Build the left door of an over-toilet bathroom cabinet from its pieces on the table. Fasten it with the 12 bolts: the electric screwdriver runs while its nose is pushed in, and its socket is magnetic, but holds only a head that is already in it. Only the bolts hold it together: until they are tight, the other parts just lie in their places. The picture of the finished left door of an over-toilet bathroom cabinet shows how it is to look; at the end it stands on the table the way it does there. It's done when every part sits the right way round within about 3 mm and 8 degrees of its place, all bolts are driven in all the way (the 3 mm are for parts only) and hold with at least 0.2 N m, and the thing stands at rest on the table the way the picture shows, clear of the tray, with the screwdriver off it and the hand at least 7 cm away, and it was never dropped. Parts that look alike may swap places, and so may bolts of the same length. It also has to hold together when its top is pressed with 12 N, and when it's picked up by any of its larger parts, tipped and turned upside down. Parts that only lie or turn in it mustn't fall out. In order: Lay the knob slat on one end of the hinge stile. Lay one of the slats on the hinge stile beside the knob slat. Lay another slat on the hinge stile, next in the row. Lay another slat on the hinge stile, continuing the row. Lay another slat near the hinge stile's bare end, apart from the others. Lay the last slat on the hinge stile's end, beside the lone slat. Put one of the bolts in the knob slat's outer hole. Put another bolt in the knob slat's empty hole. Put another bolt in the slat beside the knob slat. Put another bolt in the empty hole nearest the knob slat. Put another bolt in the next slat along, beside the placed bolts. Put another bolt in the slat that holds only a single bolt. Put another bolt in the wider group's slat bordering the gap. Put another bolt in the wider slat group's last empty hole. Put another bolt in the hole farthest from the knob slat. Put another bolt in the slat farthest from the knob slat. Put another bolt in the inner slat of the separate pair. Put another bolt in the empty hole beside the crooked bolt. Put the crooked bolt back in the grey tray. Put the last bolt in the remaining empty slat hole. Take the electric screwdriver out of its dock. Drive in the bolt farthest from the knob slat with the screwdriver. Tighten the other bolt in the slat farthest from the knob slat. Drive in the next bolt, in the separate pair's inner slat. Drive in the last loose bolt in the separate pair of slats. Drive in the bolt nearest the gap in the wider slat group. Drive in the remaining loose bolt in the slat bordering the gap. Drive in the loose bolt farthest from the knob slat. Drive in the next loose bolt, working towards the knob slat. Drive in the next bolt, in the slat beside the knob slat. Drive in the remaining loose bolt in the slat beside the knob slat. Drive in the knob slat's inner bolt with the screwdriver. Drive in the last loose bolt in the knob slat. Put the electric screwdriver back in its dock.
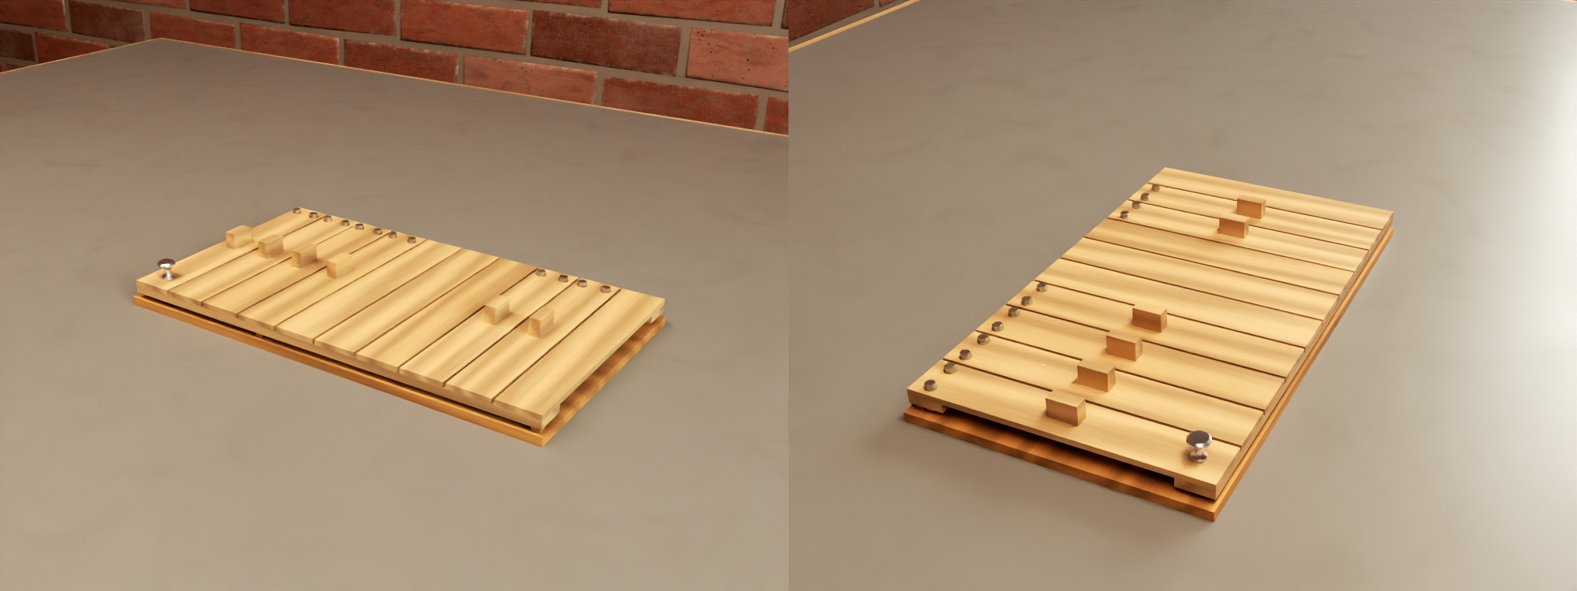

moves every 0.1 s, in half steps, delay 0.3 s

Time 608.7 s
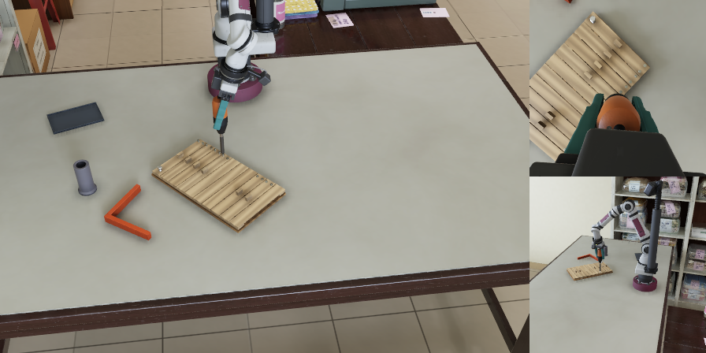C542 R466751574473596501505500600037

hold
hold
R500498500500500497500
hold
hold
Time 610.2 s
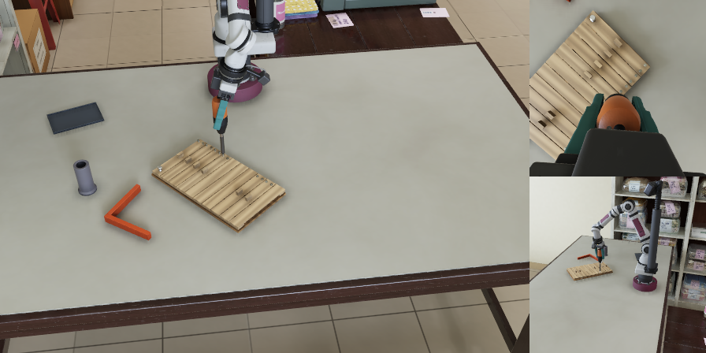C542 R466751574474597501505500600037

hold
R500500500
R499504501
R500506503
R501506501
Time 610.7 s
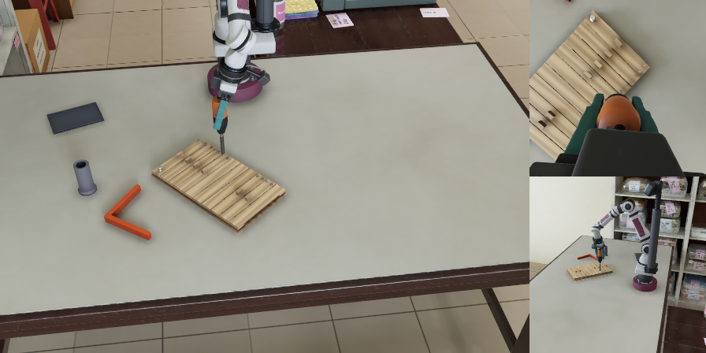C542 R466751574474597501505500600037

R500506500
R500506500
R500506500
R500506500
R500508500
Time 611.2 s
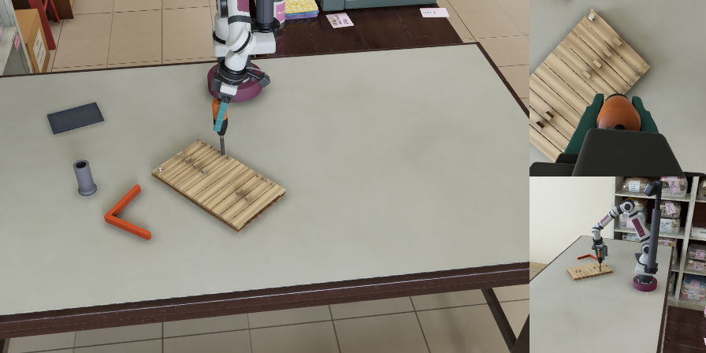C542 R466752574474597501505500600037

hold
R500506500
hold
hold
hold
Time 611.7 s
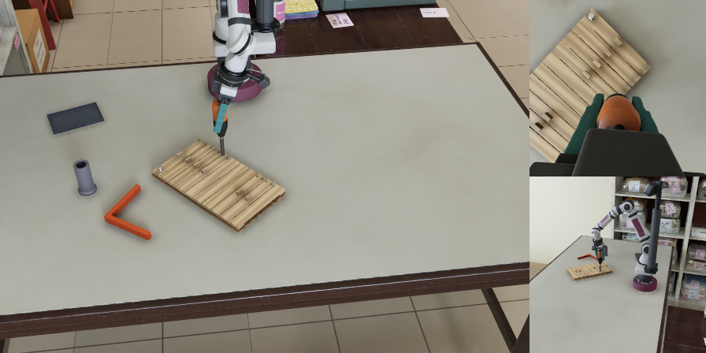C542 R466753574474597501505500600037

hold
hold
hold
hold
hold
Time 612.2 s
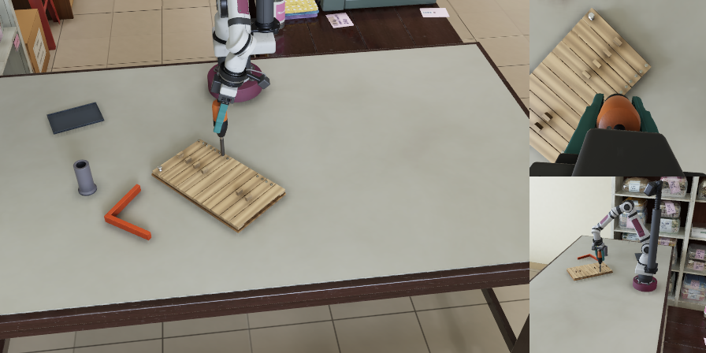C542 R466754574474597501505500600037

hold
hold
hold
hold
hold
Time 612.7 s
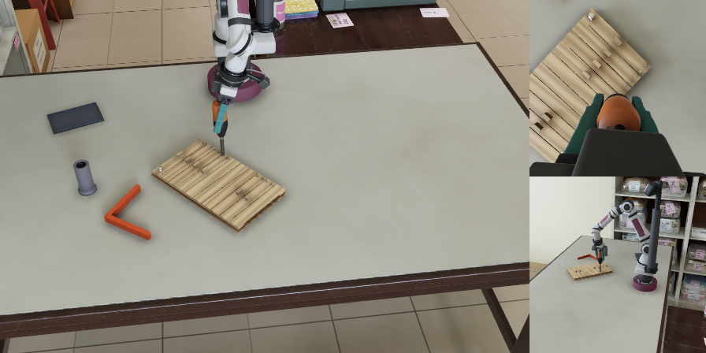C542 R466754574474597501505500600037

hold
hold
hold
hold
R500506500
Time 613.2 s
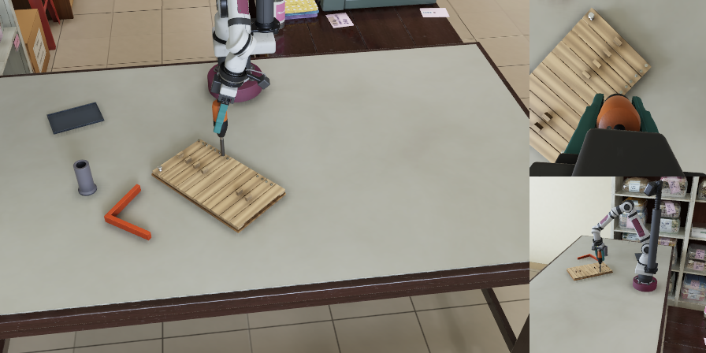C542 R466754574474597501505500600037

hold
hold
hold
hold
hold
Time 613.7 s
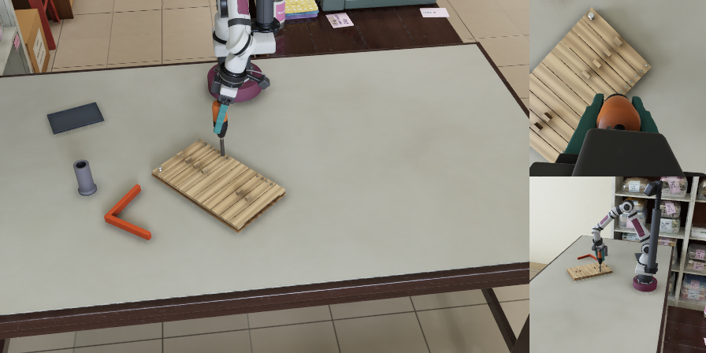C542 R466754574474597501505500600037

hold
hold
R500506500
hold
hold
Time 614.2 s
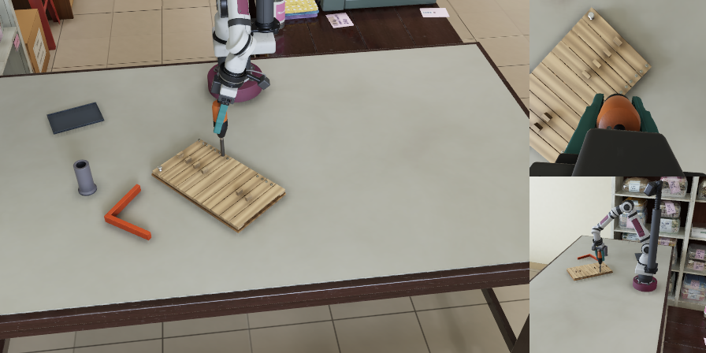C542 R466754574474597501505500600037

hold
hold
hold
hold
hold
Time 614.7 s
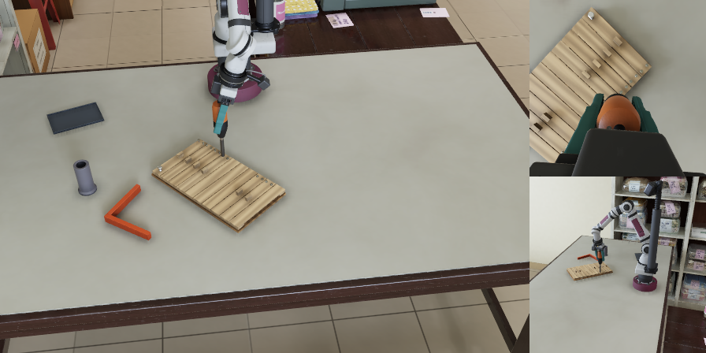C542 R466754574474597501505500600037

hold
R500506500
hold
hold
hold
